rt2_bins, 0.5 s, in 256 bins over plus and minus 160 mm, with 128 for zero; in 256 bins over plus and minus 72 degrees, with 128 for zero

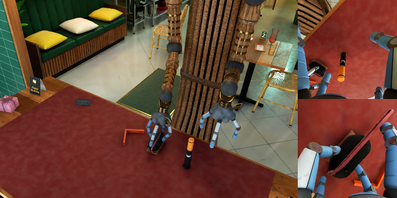R 506 -52 70, 30 3 -95, 12 -99 1, 57, tips 0 -37 178, 116 0 177, 0 39 178, -115 0 177. L 477 299 277, 0 0 -100, -10 100 0, 160, tips 0 90 179, 144 0 159, 0 -90 179, -146 0 158. Base. Camera 1633 504 1267, -71 -40 -58, -51 86 4

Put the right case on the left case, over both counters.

0 128 128 128 128 128 128 149 128 113 130 144 128 119 128 144 131 112 128 119 128 128 128 128 128 128 46 128 128 128 128 128 128 128 128 128 128 128 128 128 128 128
